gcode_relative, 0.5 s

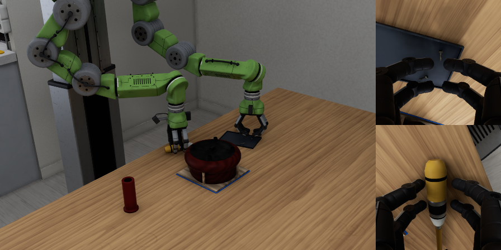R 332 0 20, 0 -1 -100, -75 67 -1, 38, tips 18 -27 146, 18 27 147, -18 26 146, -18 -27 147. L 541 196 28, 3 -8 -100, 95 32 0, 11, tips 18 14 130, 18 -14 130, -18 -13 130, -18 13 130. Base. Camera 1258 -1321 883, -50 75 -43, 84 54 -4

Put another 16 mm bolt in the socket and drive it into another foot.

T1 G91 G1 X0.0 Y0.0 Z0.0 A0.0 B0.0 C0.0 S16.6
T1 M100 (thumb) 0.0 10.6 -2.9
T1 M100 (index) 0.0 -15.4 -4.5
T1 M100 (middle) 0.0 -15.7 -4.5
T1 M100 (ring) 0.0 16.9 -4.5
